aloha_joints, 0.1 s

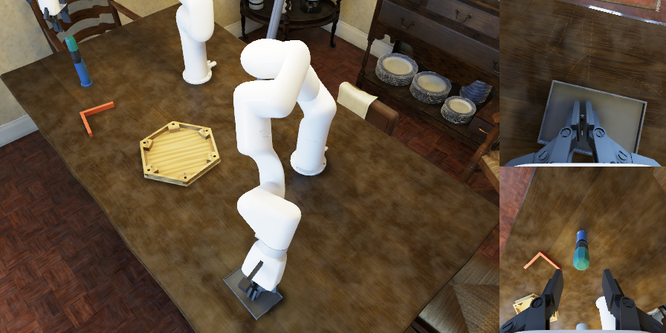R joints -7 -1 -27 108 0 72 18, 451 -603 285, 1 0 -100, -80 -60 0, 56. L joints 22 33 -47 128 93 24 -90, 526 567 32, 45 9 -89, 20 -98 0, 8. Camera 828 887 1084, -42 -48 -77, -75 66 0
[0.383, 0.568, -0.814, 2.235, 1.628, 0.424, -1.562, 0.09, -0.131, -0.013, -0.476, 1.890, -0.006, 1.259, 0.320, 0.63]

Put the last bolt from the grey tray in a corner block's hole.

[0.383, 0.568, -0.814, 2.235, 1.628, 0.424, -1.563, 0.00, -0.131, -0.013, -0.476, 1.890, -0.006, 1.259, 0.320, 0.63]
